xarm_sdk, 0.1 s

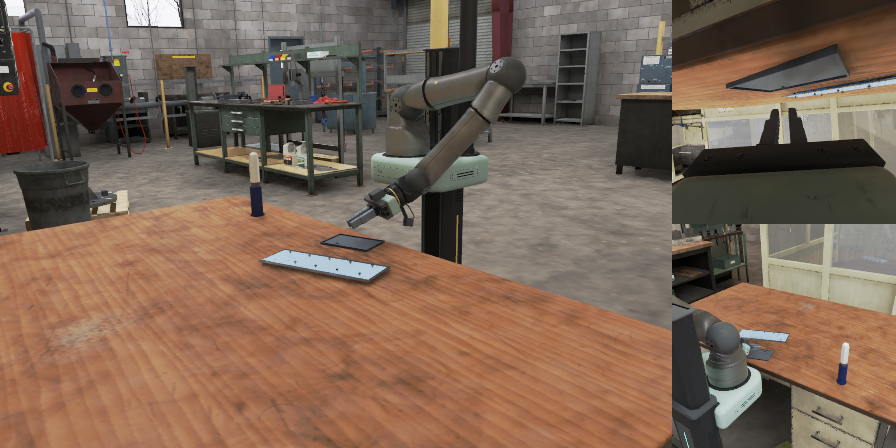R 415 173 816, 88 -23 -41, 26 97 1, 13. Base. Camera 1337 1318 1209, -58 -77 -26, -79 61 -3
arm.set_servo_cartesian([415.0, 172.9, 816.0, 179.0, 65.7, 164.1])
arm.set_gripper_position(98)
base.move(0.0, 0.0, 0.0)

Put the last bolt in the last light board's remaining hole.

arm.set_servo_cartesian([413.0, 173.2, 810.0, 179.7, 65.7, 166.2])
